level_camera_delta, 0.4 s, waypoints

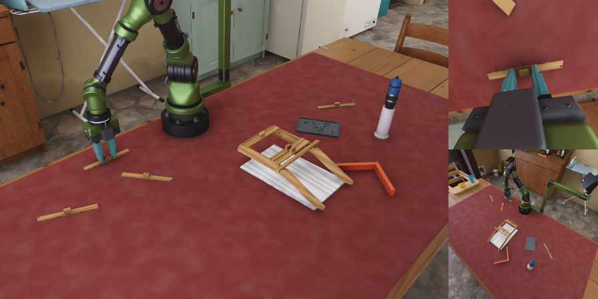R -362 751 1028, -1 100 0, -76 -1 -65, 32. Camera 771, 0 58 82, 100 -1 0

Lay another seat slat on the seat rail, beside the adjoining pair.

R500500500500500500482
